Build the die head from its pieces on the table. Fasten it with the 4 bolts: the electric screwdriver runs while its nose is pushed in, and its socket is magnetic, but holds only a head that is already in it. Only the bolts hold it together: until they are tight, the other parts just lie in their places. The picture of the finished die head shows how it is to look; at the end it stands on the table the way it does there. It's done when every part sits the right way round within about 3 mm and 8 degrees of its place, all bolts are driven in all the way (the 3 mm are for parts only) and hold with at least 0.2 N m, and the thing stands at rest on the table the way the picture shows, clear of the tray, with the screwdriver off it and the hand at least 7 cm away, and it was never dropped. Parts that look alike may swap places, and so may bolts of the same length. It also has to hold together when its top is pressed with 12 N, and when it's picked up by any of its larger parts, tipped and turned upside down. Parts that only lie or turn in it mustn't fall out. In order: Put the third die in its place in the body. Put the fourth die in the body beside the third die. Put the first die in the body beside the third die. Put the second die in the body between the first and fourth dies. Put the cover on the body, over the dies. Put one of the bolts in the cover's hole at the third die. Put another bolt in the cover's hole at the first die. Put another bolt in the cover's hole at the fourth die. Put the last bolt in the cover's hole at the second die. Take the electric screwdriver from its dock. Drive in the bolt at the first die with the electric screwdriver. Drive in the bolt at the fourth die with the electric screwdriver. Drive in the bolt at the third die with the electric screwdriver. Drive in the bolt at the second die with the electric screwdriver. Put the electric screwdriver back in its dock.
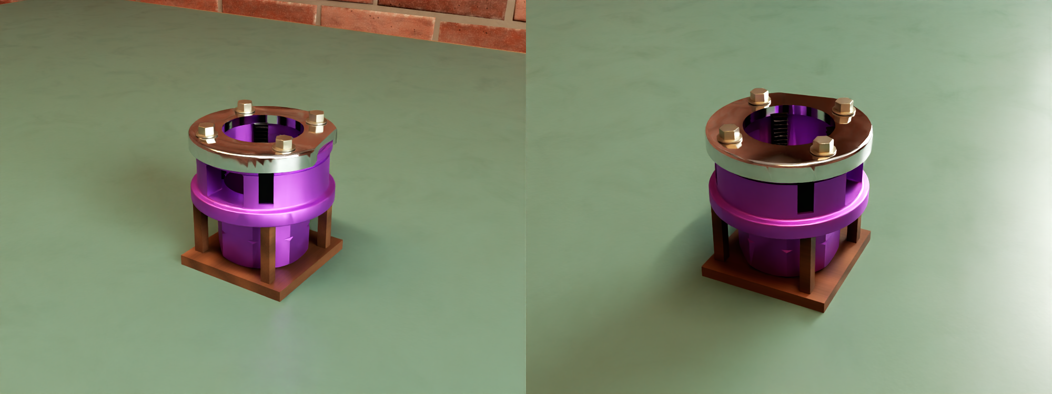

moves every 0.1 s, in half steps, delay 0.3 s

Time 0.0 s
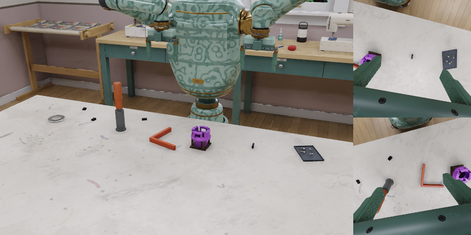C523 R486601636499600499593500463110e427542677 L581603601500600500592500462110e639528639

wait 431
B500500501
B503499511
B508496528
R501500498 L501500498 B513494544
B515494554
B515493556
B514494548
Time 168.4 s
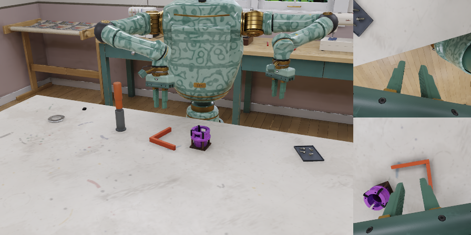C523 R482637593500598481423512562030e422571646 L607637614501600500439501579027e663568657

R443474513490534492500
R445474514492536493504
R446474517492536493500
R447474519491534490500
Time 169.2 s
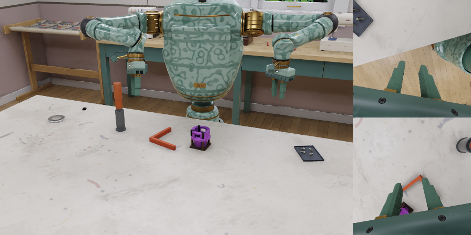C523 R459626598500595470465528589037e406570664 L607637614501600500439500579027e663568657

R447474534492534488500
R448472537492534488500
R449474540493534486500
R448480542491534485500
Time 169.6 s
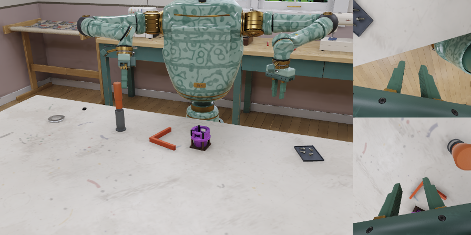C523 R446619605499593463495537593040e398570681 L607637614501600500439501579027e663568657

R449498546491534485500
R448516548493532486500
R449534550493532486500
R450546553492534484500
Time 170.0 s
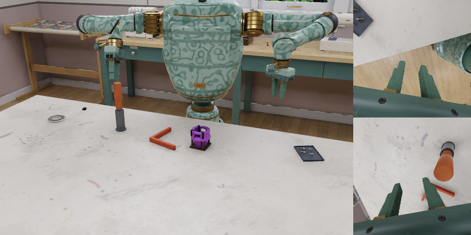C523 R435615612498591458520541589040e395571694 L607637614501600500439500579027e663568657

R451552556490532483500
R452554560492532484500
R453552561492532484500e521504591
R455554562490530481500
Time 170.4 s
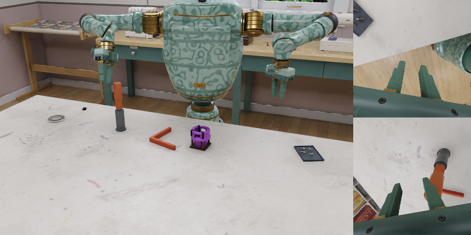C523 R424621623497588453546543578040e394572714 L607637614501600500439500579027e663568657

R455554564490530481500
R451554566492532482500
R450554568490532481500
R450556570490530481500e540508566
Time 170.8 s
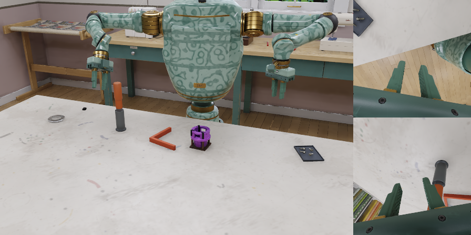C523 R414633636497585447569540561040e399573734 L607637614501600500439501579027e663568657

R453554572491530479500
R455552572491530479500
R455552572491530479500
R454554574491528479500
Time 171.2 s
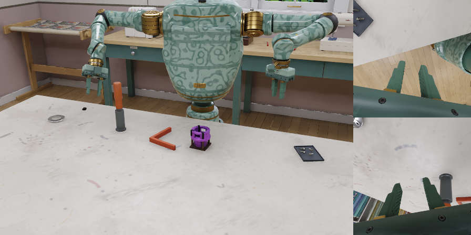C523 R401647653496581442588531537040e409574753 L607637614501600500439500579027e663569657

R452554575491528479500e529522534
R452552575491528479500
R460550572491526479500
R467544564493524480500
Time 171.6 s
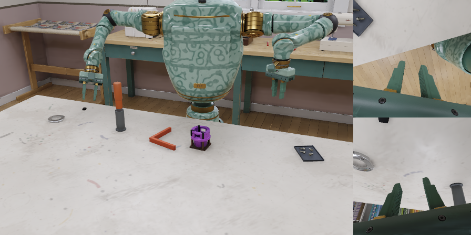C523 R393658667496578437597519517040e414574759 L607637614501600500439501579027e663569657

R476530544495516487500
R485518526497510492500
R493508512
hold
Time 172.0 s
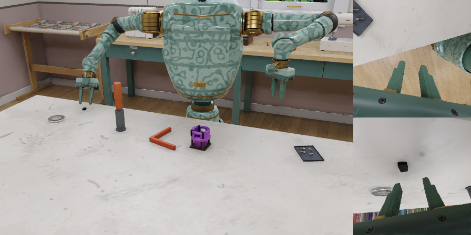C523 R383670684494574433600503495040e425588767 L607637614501600500439501579027e663568657

hold
hold
hold
hold
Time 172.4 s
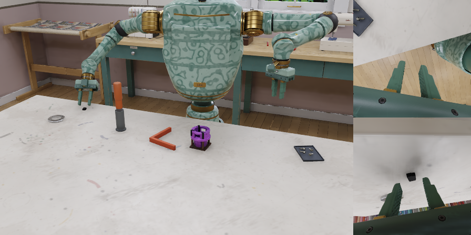C523 R382671686494573432600501492040e426590767 L607637614501600500439501579027e663568657

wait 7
R500500500500500500486
R499502497
R500506496
R500510494
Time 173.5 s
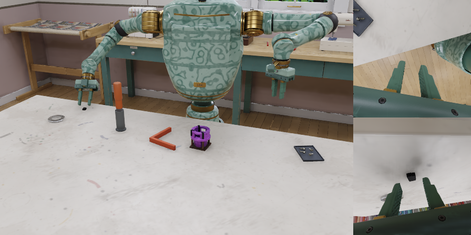C523 R382671686494574433600501492034e425589767 L607637614501600500439501579027e663568657

R500510494
R500508494
R500508494e500512496
R502506496500498500500
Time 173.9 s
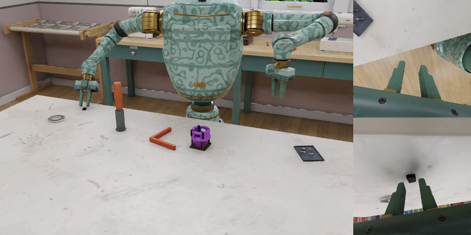C523 R382673685494574433600501492026e425591766 L607637614501600500439501579027e663568657

R500504500
R499506502
hold
R500504500
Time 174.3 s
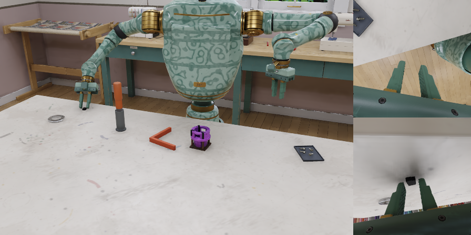C523 R382675684495573432600501493026e425592766 L607637614501600500439501579027e663567657

R500500500
hold
hold
hold
hold
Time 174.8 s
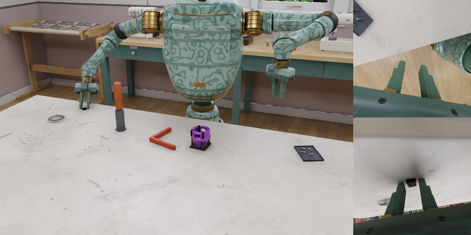C523 R382675684495574432600501493026e425593765 L607637614501600500439501579027e663567657

hold
R500500500500500500474
hold
hold
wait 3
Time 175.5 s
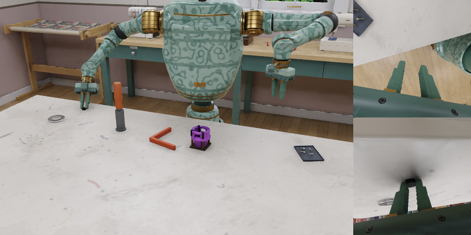C523 R382675684495574432600501493015e425593765 L607637614501600500439501579027e663567657

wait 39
R501494498
R503480493499498502500
R510468480500492504500
R523462455503480510500
R531464435505472515500
R537464425503468519500e451460462
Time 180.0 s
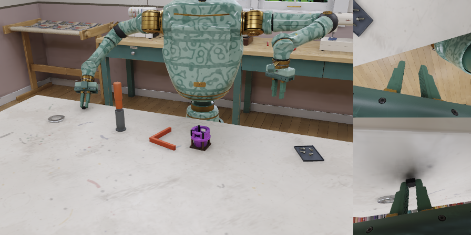C523 R383671682495574432600502495015e423590766 L607637614501600500439501579027e663567657

R540464423501466518500 Le500500500
R539462425501466518500
R540462423503468519500
R541460422501466518500
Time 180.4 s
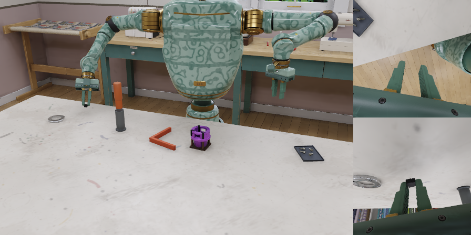C523 R389664669500575434598513516015e416582760 L606636614501600500439501579027e663566657

R541464426499466517500
R540462430499466517500
R540462428499466517500
R540462428499466517500
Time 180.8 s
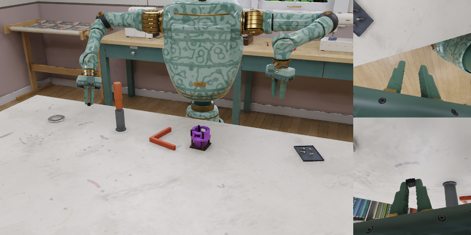C523 R398656652507577436588526540015e406575749 L607637614501600500439501579027e663567657

R541460431499466517500
R542460435498466516500
R542462435498466516500
R541462437498466516500
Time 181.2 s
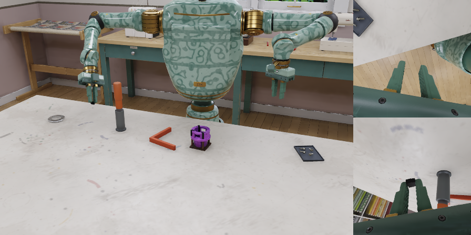C523 R407648636513578439571536561015e400574737 L607637614501600500439501579027e663567657

R540462439496466516500
R542460439496466516500
R541462441496466516500
R544464446495464513500
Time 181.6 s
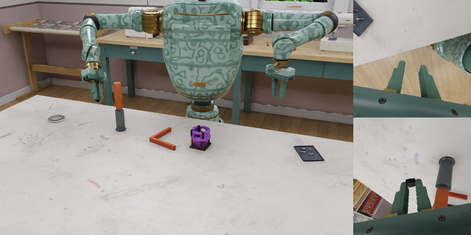C523 R416640621519579442547545576015e395574723 L607637614501600500439501579027e663567657

R544466451495464513500
R546468452492466514500
R546470452492466514500
R544472455492466514500
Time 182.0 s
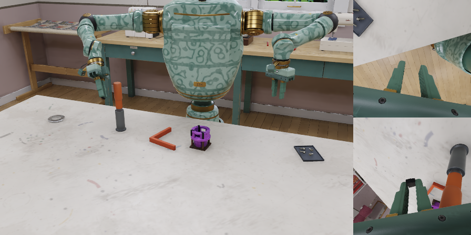C523 R427631607526580446517552584015e394573706 L607637614501600500439501579027e663567657

R545476458492466514500e509486441
R546482462493466512500
R546488467491464511500
R545492469491464511500
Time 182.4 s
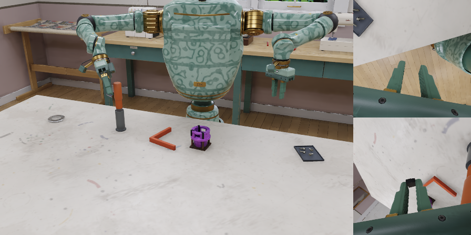C523 R437625597532580449489557582015e395571693 L607637614501600500439501579027e663567657

R546494471491466511500
R547496474488466513500
R548500477487466512500
R549508481487466510500
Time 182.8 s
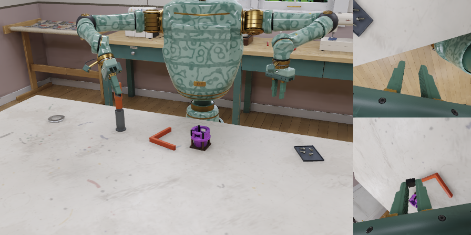C523 R446623591537580453466559573015e397570685 L607637614501600500439501579027e663567657

R547514485489466511500e516498461
R547518487487466510500
R548520487487466510500
R549520490487466510500
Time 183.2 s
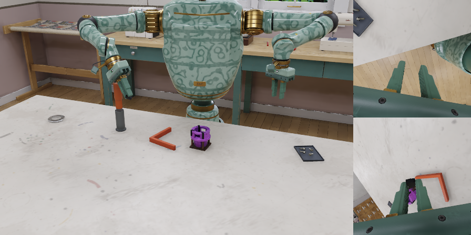C523 R457624586542579456443561555015e400570676 L607637614501600500439501579027e663567657

R550520494485466509500
R551520497486466507500
R550520499486466507500
R553520502484466507500
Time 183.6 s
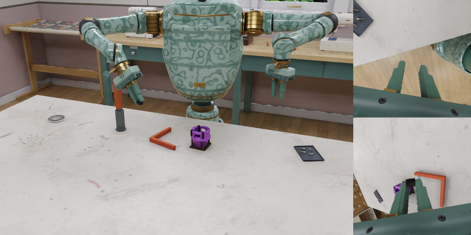C523 R468629583547579460427560532015e404571667 L607637614501600500439501579027e663568657

R554518505484466508500
R553518507484466508500
R553520509484466507500
R553520513482466506500
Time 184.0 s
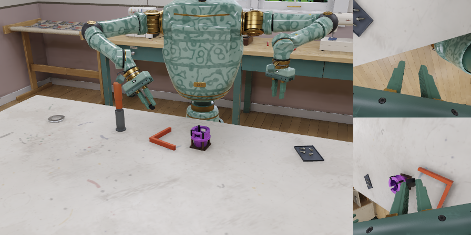C523 R481634584553578465418557502015e409575660 L607637614501600500439501579027e663568657

R553520518482468506500
R555520518483468504500
R555520518481466503500e522510479
R553518519481466505500
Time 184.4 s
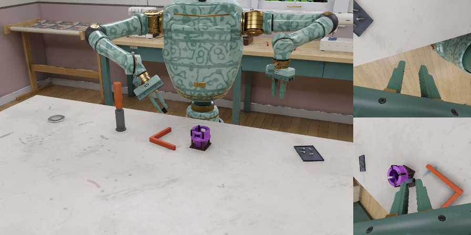C523 R493639586557576469418551473015e414579655 L607637614501600500439501579027e663568657

R554518522481468505500
R555520525481468503500
R554520526480468502500
R553520528480468502500
